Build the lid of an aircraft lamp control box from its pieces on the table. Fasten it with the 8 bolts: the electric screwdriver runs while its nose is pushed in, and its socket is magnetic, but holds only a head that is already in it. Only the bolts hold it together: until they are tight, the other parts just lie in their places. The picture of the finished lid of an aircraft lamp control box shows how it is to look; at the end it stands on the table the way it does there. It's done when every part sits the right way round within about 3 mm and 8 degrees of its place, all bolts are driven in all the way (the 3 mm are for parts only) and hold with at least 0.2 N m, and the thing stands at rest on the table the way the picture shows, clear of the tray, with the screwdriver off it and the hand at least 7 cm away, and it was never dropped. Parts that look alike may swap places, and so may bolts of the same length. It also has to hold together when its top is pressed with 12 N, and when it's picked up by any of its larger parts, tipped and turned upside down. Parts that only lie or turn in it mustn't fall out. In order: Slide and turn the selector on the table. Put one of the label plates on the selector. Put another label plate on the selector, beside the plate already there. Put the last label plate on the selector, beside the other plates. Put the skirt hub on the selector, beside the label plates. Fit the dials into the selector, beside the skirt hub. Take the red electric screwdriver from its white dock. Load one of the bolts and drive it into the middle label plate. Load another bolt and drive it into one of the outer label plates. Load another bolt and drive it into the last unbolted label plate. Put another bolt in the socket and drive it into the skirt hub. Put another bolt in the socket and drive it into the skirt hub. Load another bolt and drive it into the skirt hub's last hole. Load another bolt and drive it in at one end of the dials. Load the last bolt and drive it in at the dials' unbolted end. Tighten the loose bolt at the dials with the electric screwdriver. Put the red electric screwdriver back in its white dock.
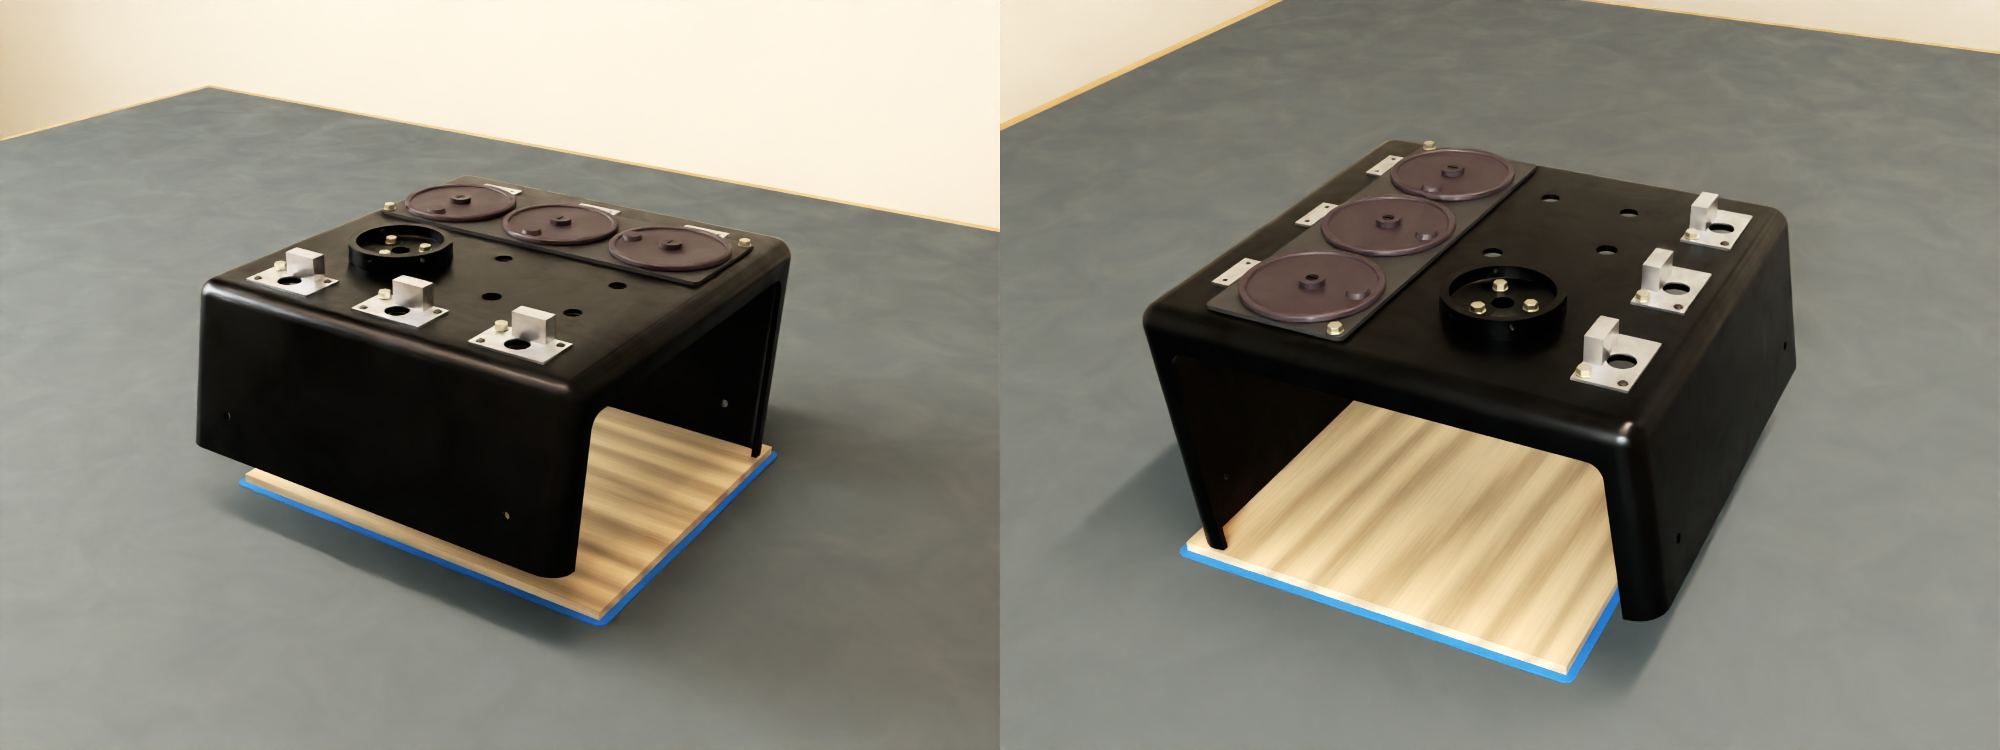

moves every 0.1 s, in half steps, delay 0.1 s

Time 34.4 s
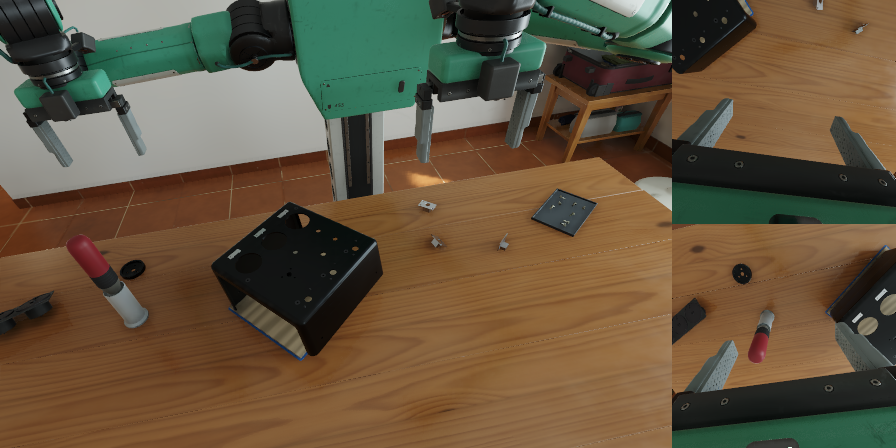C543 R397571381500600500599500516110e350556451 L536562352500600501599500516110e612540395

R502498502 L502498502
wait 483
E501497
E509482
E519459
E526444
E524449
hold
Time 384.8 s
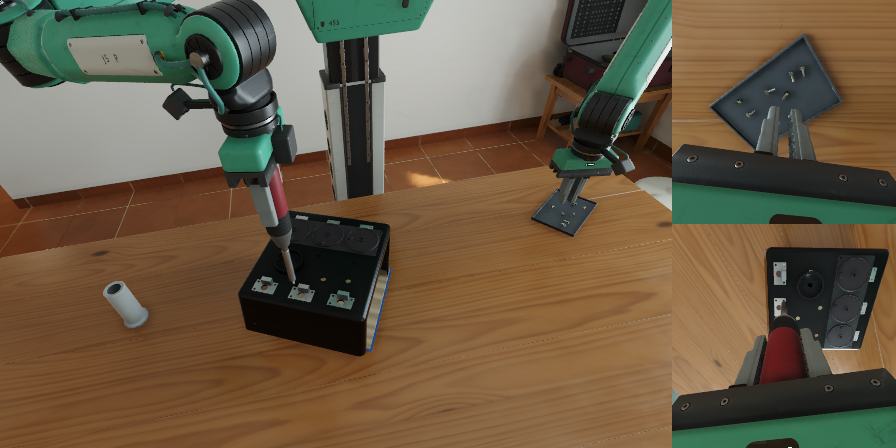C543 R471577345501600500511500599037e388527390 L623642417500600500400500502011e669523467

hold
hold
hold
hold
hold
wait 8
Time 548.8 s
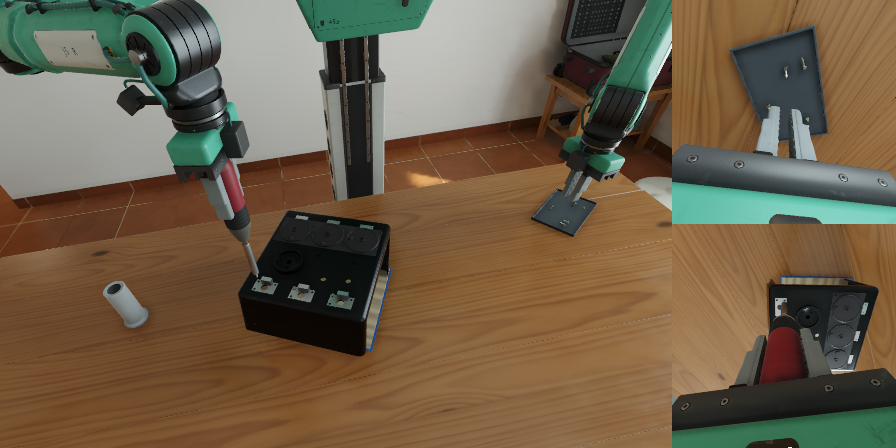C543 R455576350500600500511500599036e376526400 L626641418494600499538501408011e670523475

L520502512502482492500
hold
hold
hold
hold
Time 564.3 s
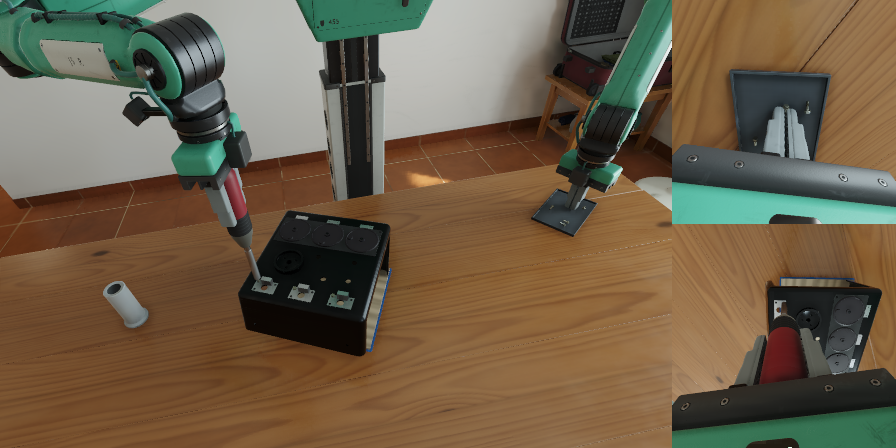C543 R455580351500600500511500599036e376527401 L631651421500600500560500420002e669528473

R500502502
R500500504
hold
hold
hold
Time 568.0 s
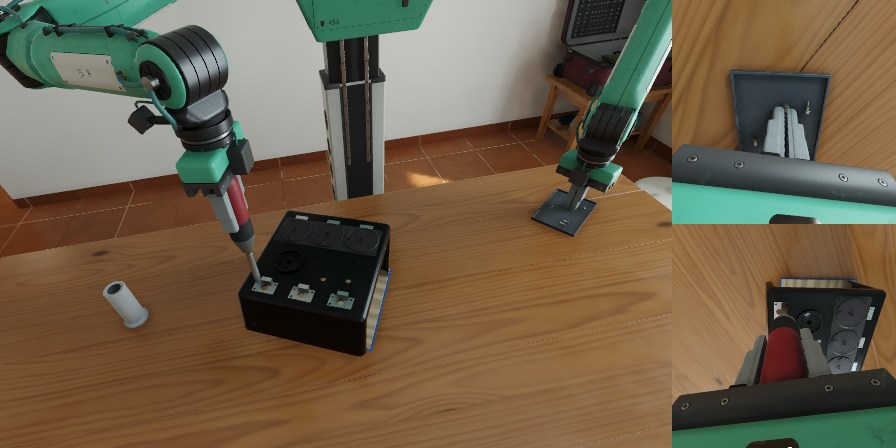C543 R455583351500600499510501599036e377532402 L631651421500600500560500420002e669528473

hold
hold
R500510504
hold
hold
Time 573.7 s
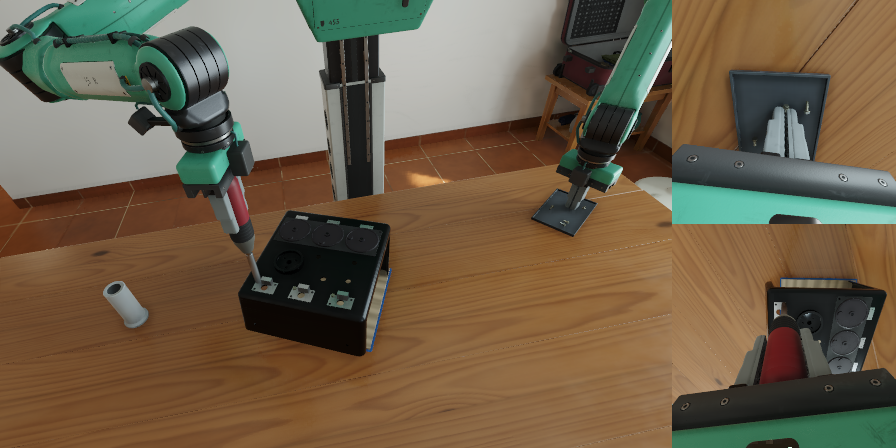C543 R455584351500600499511501599036e378538403 L631651421500600500560500420002e669528473

R500484504 L486466494498510504500
R502472506 L474458488498522510500
R516456506 L454464478496540516500
R536448506 L442478471492552520500
R562462509 L434484463488560524500
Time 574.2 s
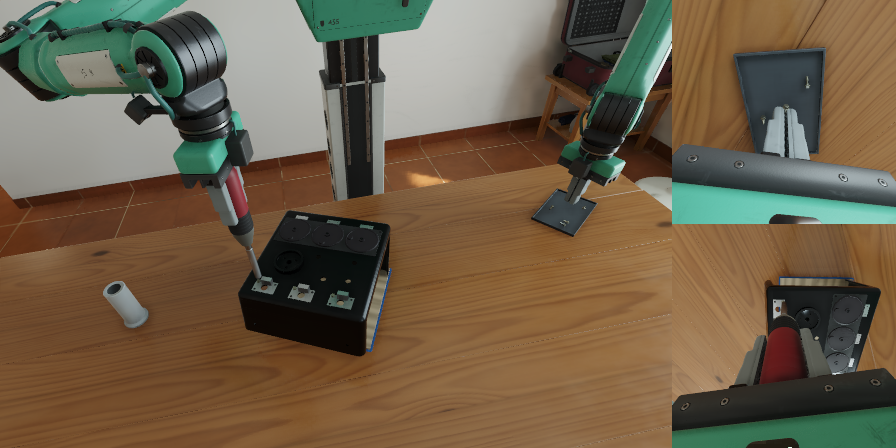C543 R456578351500600500511500599036e379537402 L626644418494600499546502411002e670525474

R580478509 L436486463486560524500e494504468
R588490511e560500449 L436484465484558524500
R590492511e563488447 L434482467482558522500
R588490513e564486451 L432482469478558522500
R590490515e566480449 L432482467474558522500
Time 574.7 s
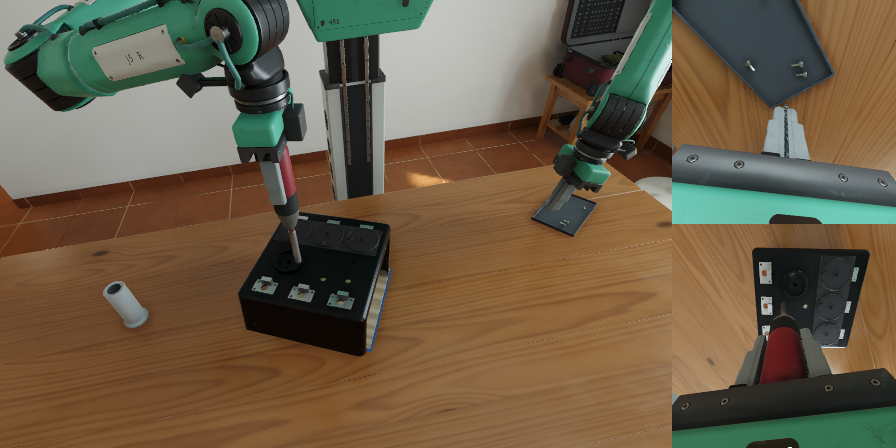C543 R476573353500600500511500599036e392536390 L610640409472596496495494400002e668526467

R590490515 L434482467472556522500
R590490513 L436482467472554520500
R590488515e578494463 L434480467468554520500
R588488515e574472461 L434482467466554520500
R586488515 L434480467462552520500
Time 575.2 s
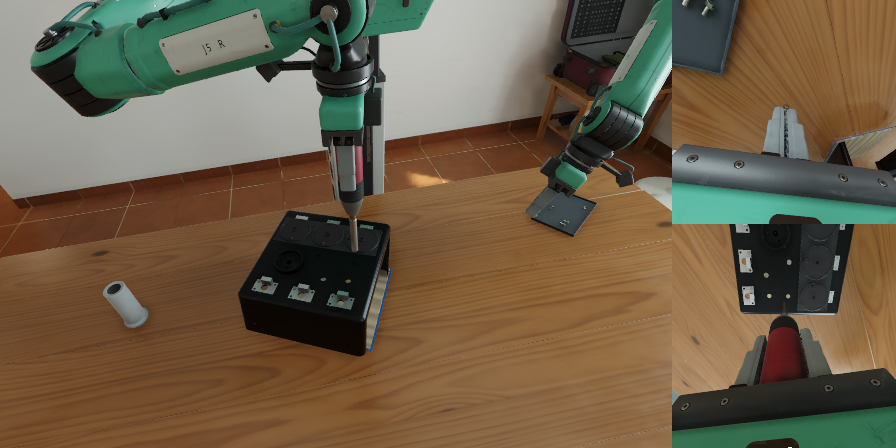C543 R500572356500600500511500599036e411534379 L592635400452587492452466419002e666529460

R582490513e578488473 L434480467462550520500
R574490513 L434480465458548518500
R562490511 L434480463456546518500
R540492510 L432480465454544518500
R524492508 L430478465454542518500
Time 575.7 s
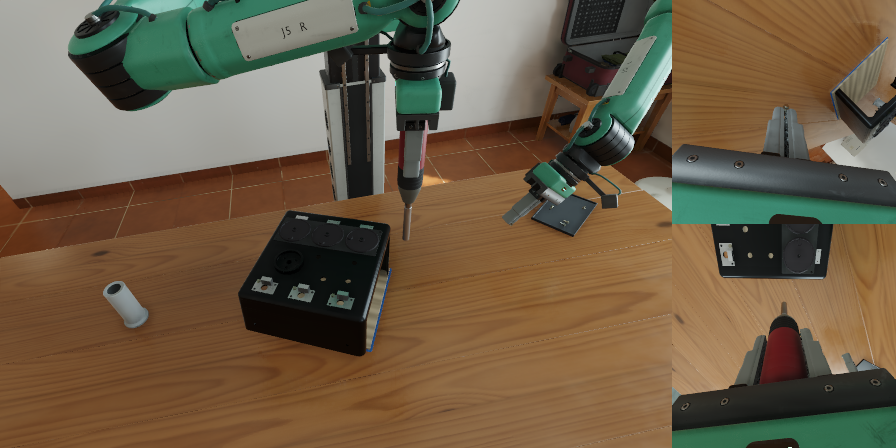C543 R520570359500600500511500599036e430531372 L576631390434574489433435464002e662538456

L430478467452540518500
L432478465448538518500
L434480465446536518500
L436480467446534516500
L436480467444532515500
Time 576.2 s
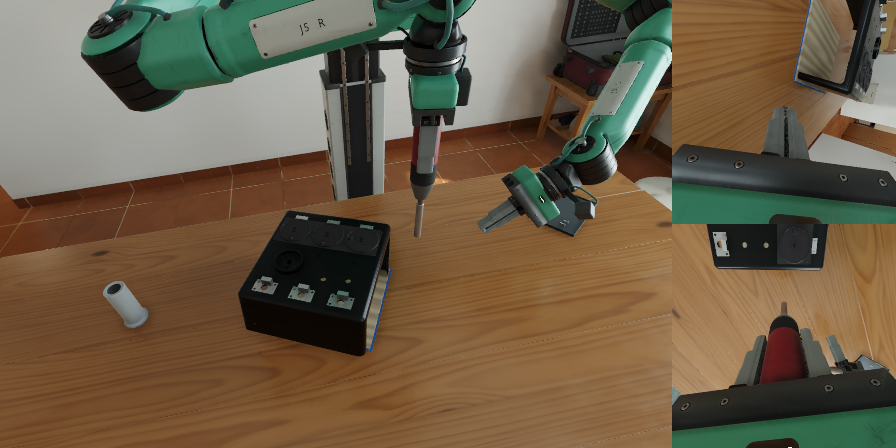C543 R524570359500600500511500599036e433531371 L559626381419557487442421520002e654552453

L440478465444530515500
L438478465442526515500
L438476467440524515500
L438476469440522515500
L438476467440520515500
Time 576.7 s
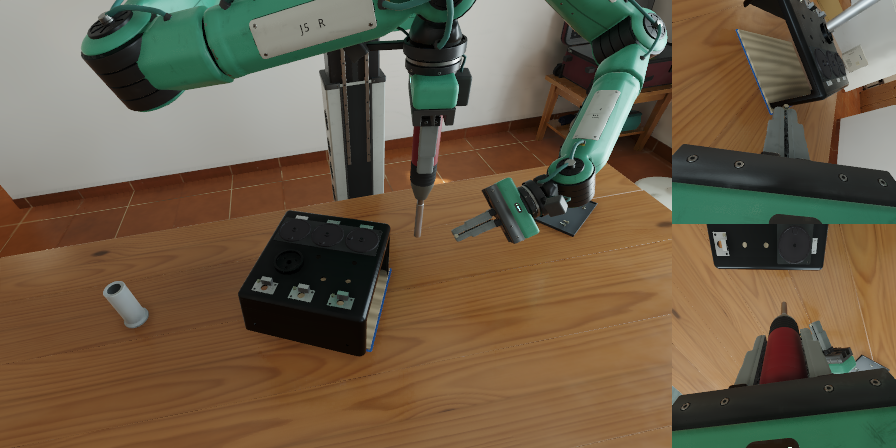C543 R524570359500600500511500599036e433531371 L543621372408537486464439570002e643567452

L438478467438516515500
L440478467438512515500
L442480469442510513500
L450482474448508512500
L462488482462504508500
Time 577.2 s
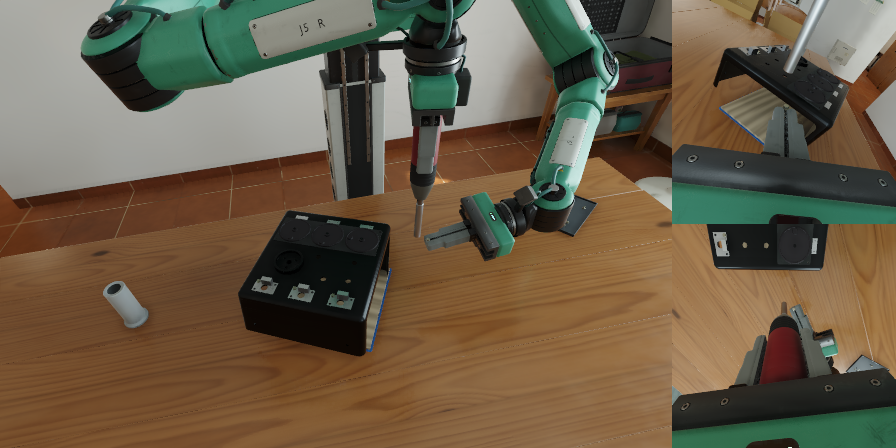C543 R524570359500600500511500599036e433531371 L528615363402516485482482597002e626582450

L476490490476502506500
L490494496
hold
hold
hold
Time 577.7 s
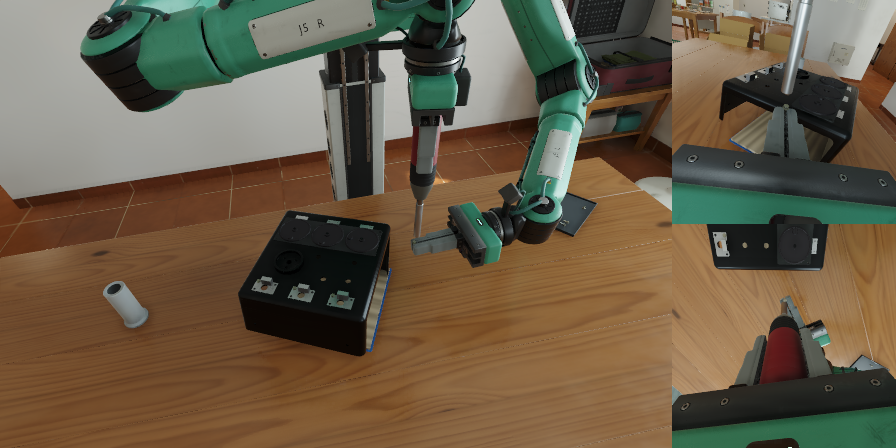C543 R524570359500600500511500599036e433531371 L522613360402508485485500599002e618586449

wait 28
R500498504
R498500504
R498504504
R496508504
R496510504
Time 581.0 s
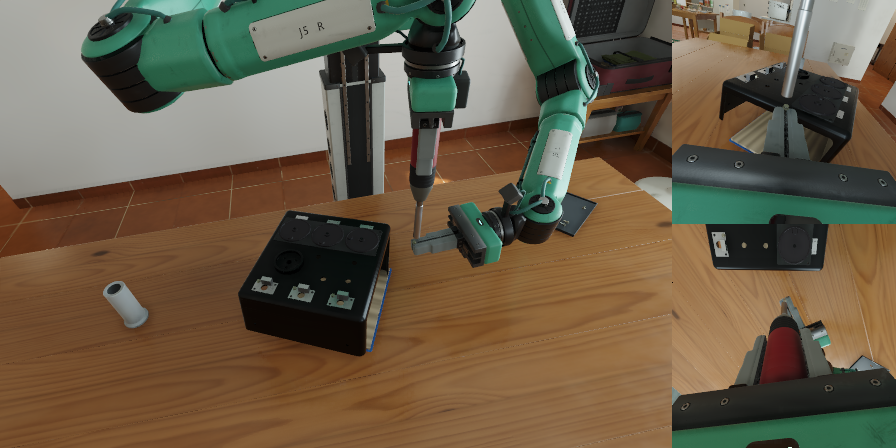C543 R524571360500600500511500599036e433531372 L522613360402508485485500599002e618586449

R498510504
R498506504
R498504504
R498504504
R498506502 L498496502
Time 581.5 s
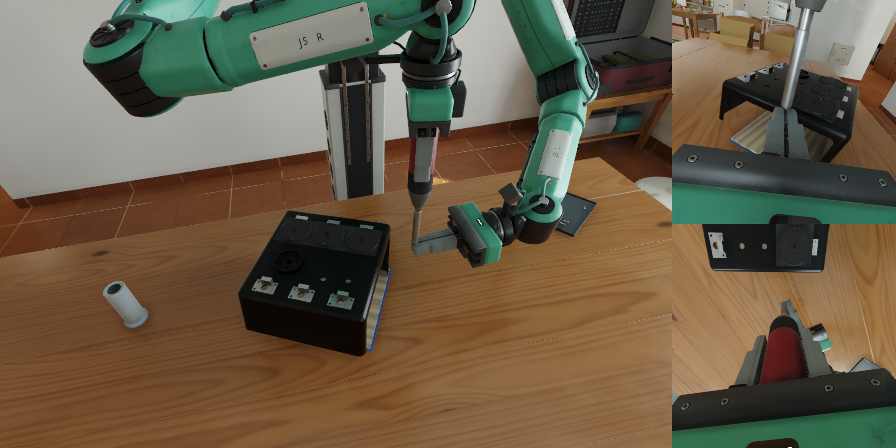C543 R523574360500600500511500599036e432533372 L522614360402508485485500599002e618586449

R498508502
R498508502
R500508502
hold
hold
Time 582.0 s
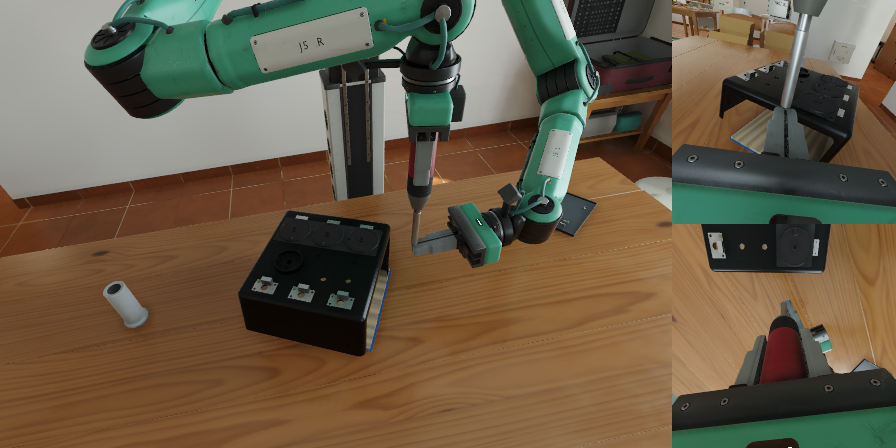C543 R523575360499600500511500599036e432533372 L522614360402509485485500599002e619585448

R498504502
hold
hold
R500500504
R500496504
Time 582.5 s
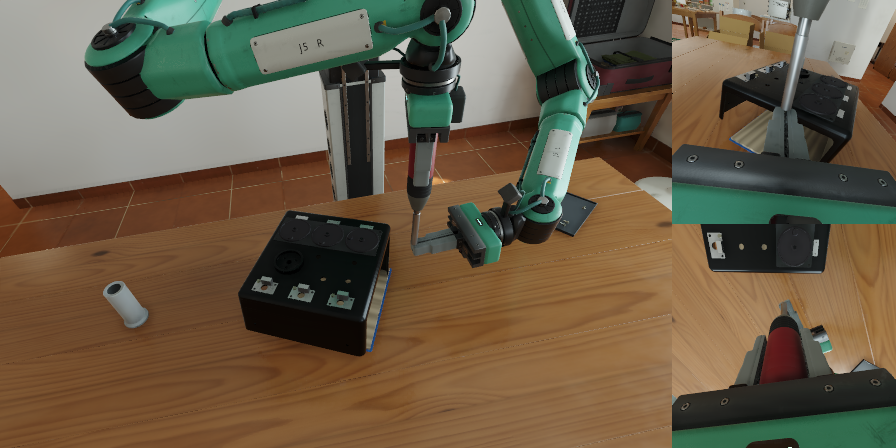C543 R523575360500600500510500599036e432534372 L522614360402509485485500599002e619585448

hold
R498498502
hold
hold
hold
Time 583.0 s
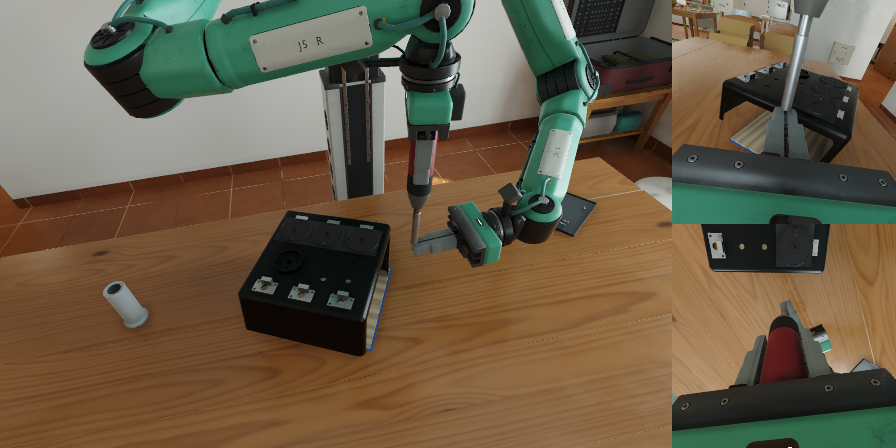C543 R523575360500600500511500599036e432533372 L522613360402509485485500599002e619586448

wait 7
R500498504 L500498504498500500514
L500498504498500500506
L500498502
R500490502
R500486502
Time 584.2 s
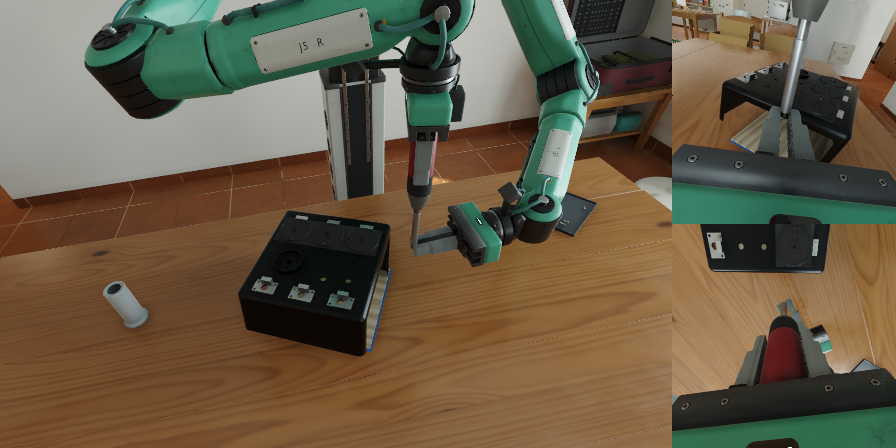C543 R523575360500600500511500599036e432534372 L522613360402509485485501599009e619586449

R500482502
R500478502 L500502504500500500497
R500478502 L500502504502500500505
hold
L498500502
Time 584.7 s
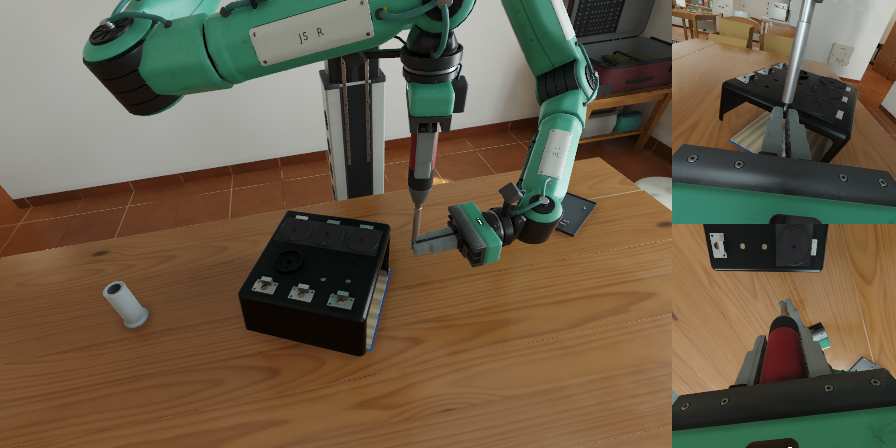C543 R523572360500600500511500599036e432532372 L522613360401508485485500599005e618586449

hold
hold
hold
hold
hold
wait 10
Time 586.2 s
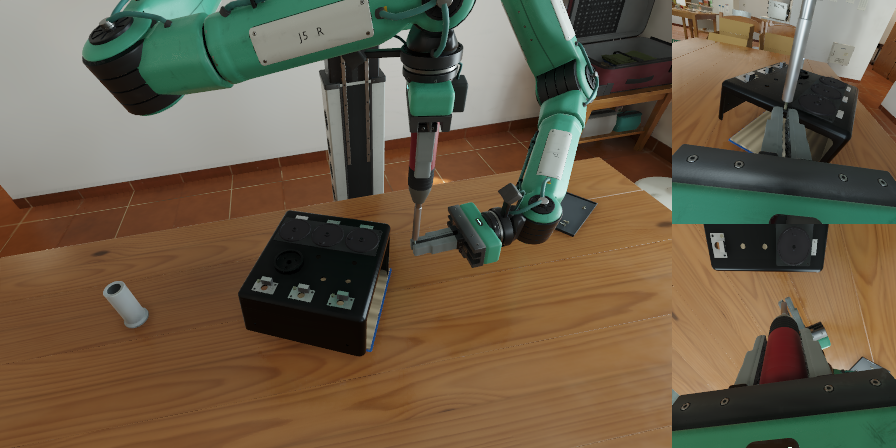C543 R523572360500600500511500599036e432532372 L522614360402508485485500599005e618586448

hold
hold
hold
hold
hold
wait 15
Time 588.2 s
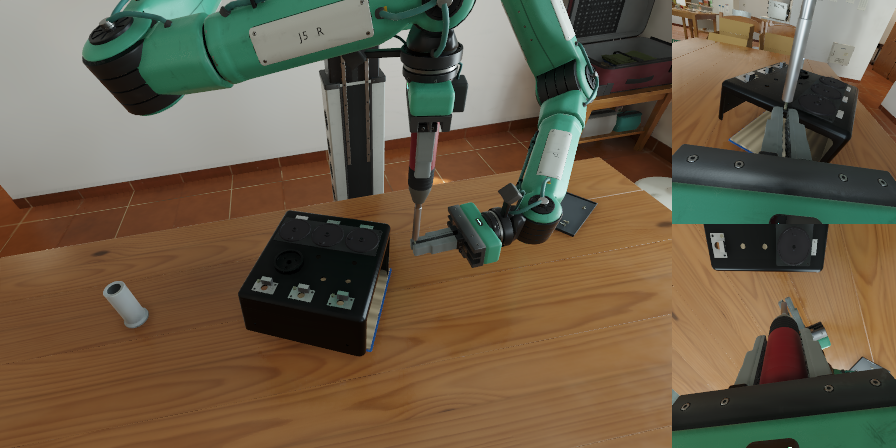C543 R523572360500600500511500599036e432532372 L522613360402508485485500599005e618586448

hold
hold
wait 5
L502498502
R498490502 L508496502
R492488502 L518496504500500498506
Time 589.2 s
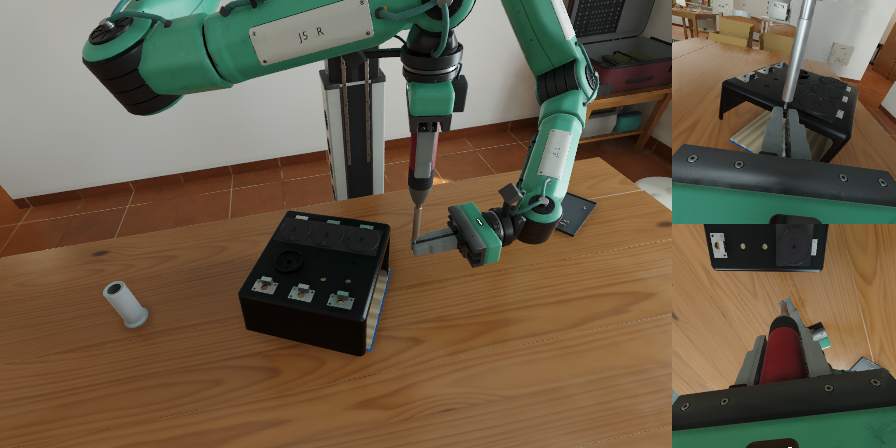C543 R523572360500600500511500599036e432532372 L523613360401508485485500599005e618586448

R474490504 L536498510500500496500
R452494506 L556504521504500492500
R432496505e436494513 L574514535512498482500e572464523
R420496505 L588522549518496470500
R414496505 L595526557522496464500
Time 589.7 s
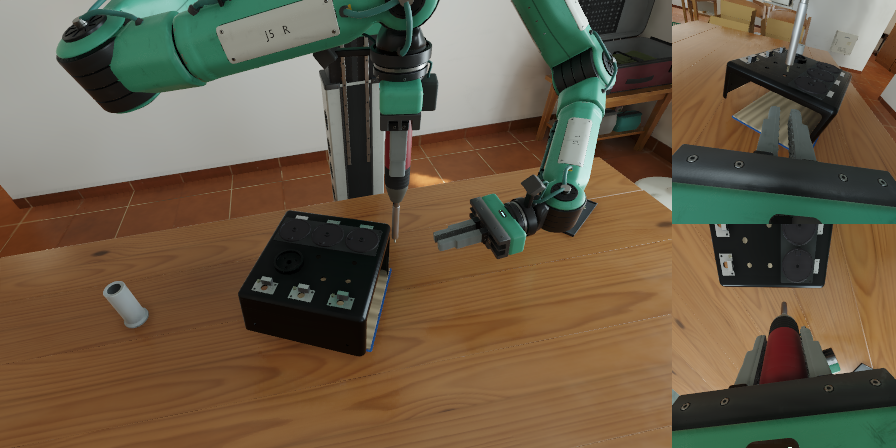C543 R512571360500600500510500599036e424531373 L536616365403519485483496599011e628581452

R414494507 L595526559524496464500
R412494509 L599528557522494464500
R414496509 L599530557522492464500
R414498507 L601530557522492462500
R414498505 L601530557520490462500
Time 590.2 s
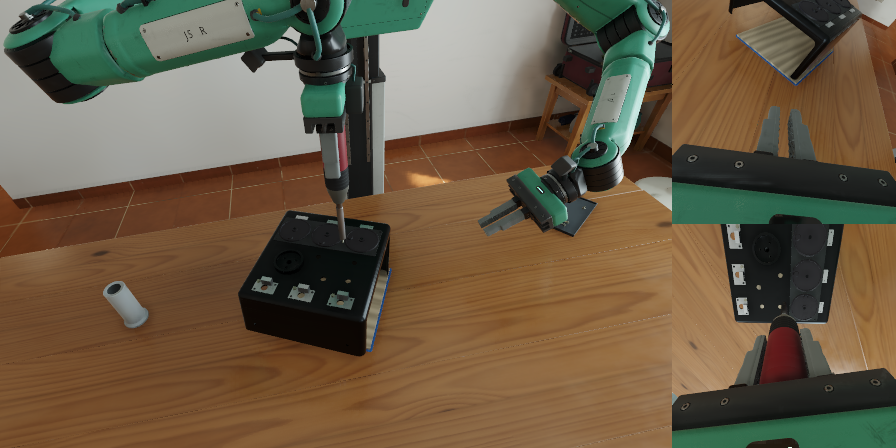C543 R490571362500600500511500599036e402530382 L562623379416552486474482595011e651563461

R414498503 L601528557520490462500
R418500505 L599528559520488464500
R420502505 L603526557518488462500
R430506505e448484544 L605526559516486462500
R458512504 L605522559516486462500
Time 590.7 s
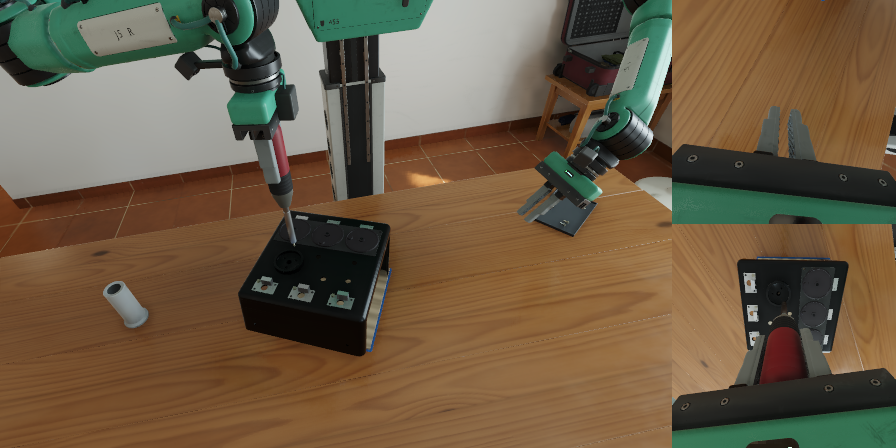C543 R469572363500600500511500599036e384528394 L589631394439579490457478588011e663546470

R484518502 L605522559516486462500
R498516502 L605526557514484462500
R500508500 L605528557514484462500
L603526557512484462500
L603522559510482460500
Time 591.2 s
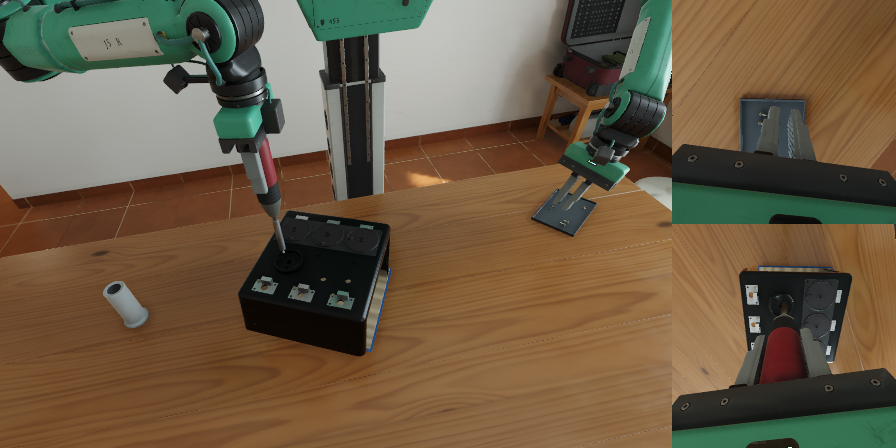C543 R465576363500600500511500599036e379528398 L617638408470595495439485577011e668534479

L595518557508484462500
L586514551506486468500
L562510537504490476500
L538504522504492484500
L518500510
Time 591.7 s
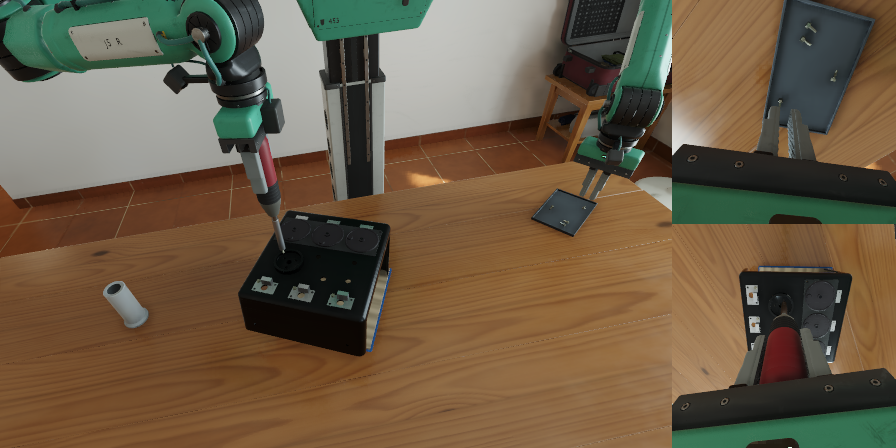C543 R465576363500600500511500599036e379528398 L638642420497600499427499568011e670528486

hold
hold
hold
hold
L498498502
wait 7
